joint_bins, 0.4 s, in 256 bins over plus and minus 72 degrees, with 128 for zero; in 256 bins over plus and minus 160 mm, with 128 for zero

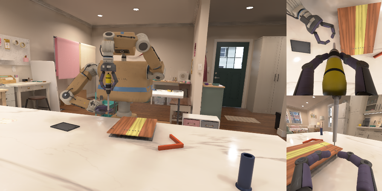R joints 45 25 -108 115 56 -23 116, 384 30 100, 71 71 -1, 71 -71 0, 15, tips 0 -16 130, 0 15 131. L joints 137 -11 -114 66 -81 52 72, 399 43 256, 0 1 -100, 0 100 1, 25, tips 0 21 146, 0 -21 146. Torso joints 398. Base. Camera 1324 480 378, -96 -23 -16, -24 97 4

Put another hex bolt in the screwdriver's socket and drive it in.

136 137 124 128 119 136 128 40 128 126 128 128 130 128 128 133 128 133 130 126 129 21 128 128 128 128 128 128 128 128 128 128
